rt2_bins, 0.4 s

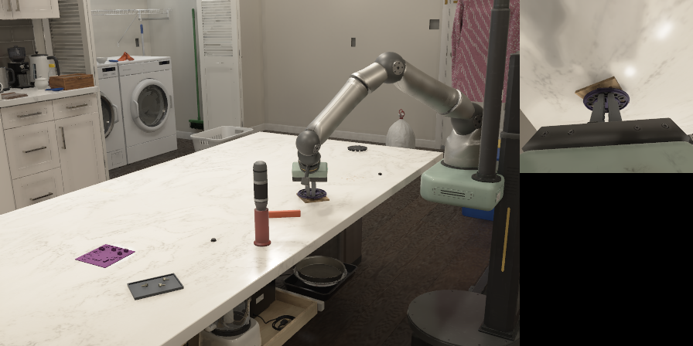R 417 434 30, 23 -45 -86, 89 45 0, 6. Base. Camera -461 1952 604, 56 -78 -28, -82 -57 -3

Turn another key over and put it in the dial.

0 136 135 178 151 140 129 237 128 128 128
